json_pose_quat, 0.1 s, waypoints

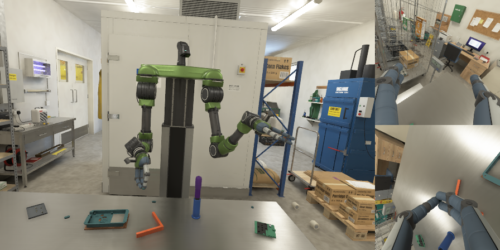R 593 -144 992, 59 19 -79, -58 -57 -58, 0, tips 0 -6 144, 12 6 146, -12 8 146. L 637 464 1252, 75 60 -29, 66 -73 19, 126, tips 0 75 146, 12 -74 147, -12 -74 147. Base. Camera 1473 0 1433, -98 5 -17, 4 100 6
{"right": {"position": [0.593, -0.144, 0.992], "rotation": [0.225, -0.854, 0.405, -0.237], "gripper": 0.000, "thumb": [0.000, -0.006, 0.144], "index": [0.012, 0.006, 0.146], "middle": [-0.012, 0.008, 0.146]}, "left": {"position": [0.637, 0.464, 1.252], "rotation": [0.138, -0.728, -0.342, -0.579], "gripper": 0.126, "thumb": [0.000, 0.075, 0.146], "index": [0.012, -0.074, 0.147], "middle": [-0.012, -0.074, 0.147]}, "base": [0.000, 0.000, 0.000]}

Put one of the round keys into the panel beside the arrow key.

{"right": {"position": [0.588, -0.215, 0.942], "rotation": [0.198, -0.831, 0.475, -0.212], "thumb": [0.000, -0.005, 0.144], "index": [0.012, 0.005, 0.145], "middle": [-0.012, 0.006, 0.145]}, "left": {"position": [0.636, 0.465, 1.251], "rotation": [0.137, -0.730, -0.340, -0.578], "thumb": [0.000, 0.075, 0.145]}}
